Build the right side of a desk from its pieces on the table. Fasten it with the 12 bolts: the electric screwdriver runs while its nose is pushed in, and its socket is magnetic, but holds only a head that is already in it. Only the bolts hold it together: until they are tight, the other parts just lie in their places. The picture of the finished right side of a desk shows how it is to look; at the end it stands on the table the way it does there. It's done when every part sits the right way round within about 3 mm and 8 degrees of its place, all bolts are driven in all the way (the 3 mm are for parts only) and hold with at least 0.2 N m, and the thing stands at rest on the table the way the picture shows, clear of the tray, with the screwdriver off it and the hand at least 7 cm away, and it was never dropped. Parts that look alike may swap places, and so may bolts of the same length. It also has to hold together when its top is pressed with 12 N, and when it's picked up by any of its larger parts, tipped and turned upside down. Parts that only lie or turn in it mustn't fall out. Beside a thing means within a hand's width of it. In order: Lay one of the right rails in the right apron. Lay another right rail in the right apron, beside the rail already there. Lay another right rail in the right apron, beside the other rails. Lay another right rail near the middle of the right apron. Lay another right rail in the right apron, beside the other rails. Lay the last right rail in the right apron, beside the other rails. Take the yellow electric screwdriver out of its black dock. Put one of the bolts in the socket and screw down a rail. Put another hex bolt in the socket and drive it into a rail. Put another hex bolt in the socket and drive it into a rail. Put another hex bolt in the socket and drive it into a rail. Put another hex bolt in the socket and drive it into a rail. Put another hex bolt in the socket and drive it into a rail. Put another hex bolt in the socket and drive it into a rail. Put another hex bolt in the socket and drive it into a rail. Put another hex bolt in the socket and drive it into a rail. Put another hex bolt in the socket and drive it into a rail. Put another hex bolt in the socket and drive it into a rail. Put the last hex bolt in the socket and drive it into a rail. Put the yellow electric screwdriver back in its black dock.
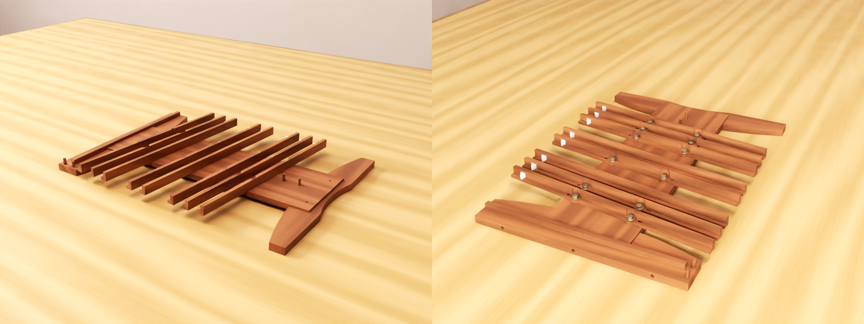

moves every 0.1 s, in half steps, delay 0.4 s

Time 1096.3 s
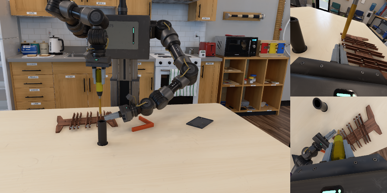C515 R449562535500600500401500517029e396473561 L452606533406521474473500596002e561557586

hold
hold
hold
hold
hold
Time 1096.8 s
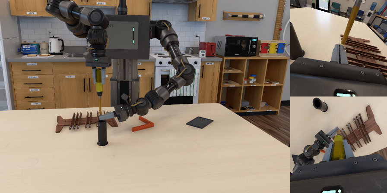C515 R449562535500600500401500517029e396473561 L448605532406522474473500596002e557557584

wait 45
L500500500501500502500
L500500500497502511500
L498500501495502518500
hold
hold
hold
L501500502
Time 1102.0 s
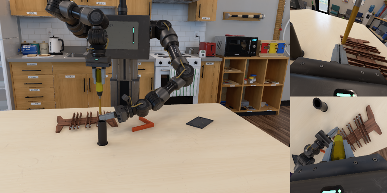C515 R449562535501600500401500517029e396473561 L448606532405515474474500597002e556560586

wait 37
R497500497500490500500
R495502491500474500500
R497502488498464501500
R498502492498464501500e507488502
R499502498500464500500
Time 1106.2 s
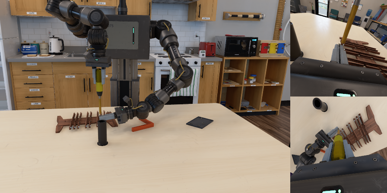C515 R449562535501600500401500516029e396473561 L448606532404513474474500597002e556561586

R498502501500464500500
R498502501500468500500
R500502500500472500500
R502502499500478500500
R502504499500486500500
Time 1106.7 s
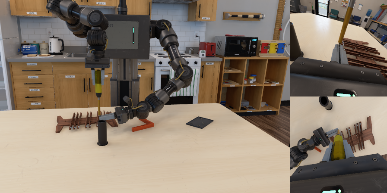C515 R448564533500600500402500482029e397471561 L448606532404513474474500597002e555560586

R502504499500490500500
R502502501499488498500
R501500504499486498500
R500502506499486498500 L498494501
R499500504499496498500 L498498501501500502500
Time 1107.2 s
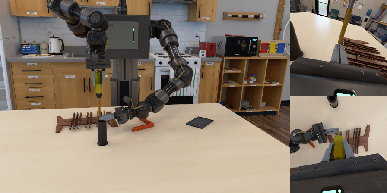C515 R448564533500600500406500466029e398471562 L448606532404514474474500597002e555560586

R498500501499508498500
R498500499500520500500
R499500498502526499500
R499500498500524500500
R502500499499516498500
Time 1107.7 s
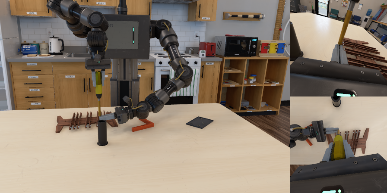C515 R448565533500600499409500459029e398471562 L448606532404513474474500597001e555560586

R501498502499502498500 L501498502
R501498502500490500500
R501500502500486500500
R501500502500488500500
R499500502500492500500
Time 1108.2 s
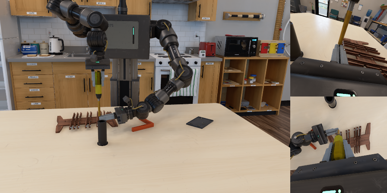C515 R448565533500600500403500475029e397472561 L448606532404513474474500597002e555560586

hold
hold
R500498500
hold
hold
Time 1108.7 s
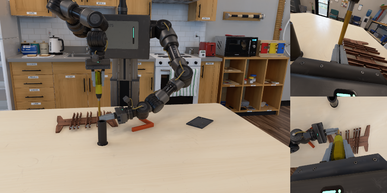C515 R448565533500600500406500466029e397471561 L448606532404513474474500597001e555561586

hold
hold
hold
hold
hold
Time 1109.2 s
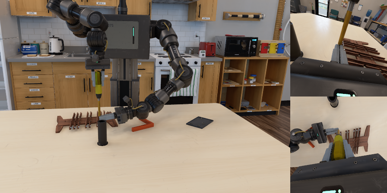C515 R448565533500600500406500466029e398471561 L448606532404513474474500597001e555560586

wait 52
L500500500500500500515
L500500500500500500508
hold
hold
hold
hold
L501500502
R496492499 L504500505499502498500
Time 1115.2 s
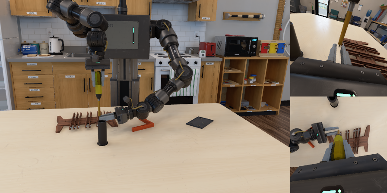C515 R448565533500600500406500466029e398471561 L448606532404513474474500597010e555561586

R489486497 L505500509499504496500
R478476487 L499500519498510492500
R467466476 L488504530498516486500
R451462466 L469506539499526480500
R438464463 L453508548498532476500
R427476474e451478511 L446506552497536474500
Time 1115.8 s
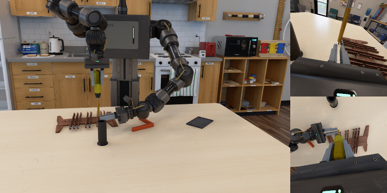C515 R446562532500600500406500466029e396470562 L448606534404515477477501597010e556559586

R422492494 L446506554497538472490
R426510526498500501500 L447504556497542472500
R435522551 L449506555497542474500
R447534566 L450506553498540476500
R456544574 L452508550498540478500
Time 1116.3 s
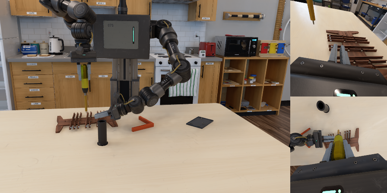C515 R430556525500600500406500466029e385465564 L437608546406535503505505600010e548548575

R465548576e445522511 L456512543499536480500
R469546575 L464514535500530484500
R476540558 L477518523501520489500
R482534542 L489518513500512494500
R492526523 L498516507
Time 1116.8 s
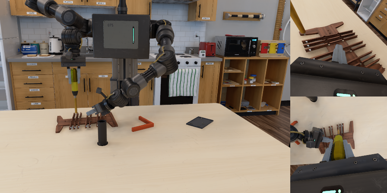C515 R416566541500600499406500466029e367469567 L424610559422553533540502591000e526537566

R499516511 L501512502
R501506502
hold
hold
hold
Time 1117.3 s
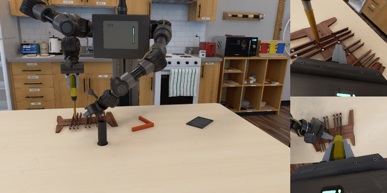C515 R412574551500600499406500466029e361474568 L421614562429557541550500587000e516536566

hold
hold
hold
hold
hold
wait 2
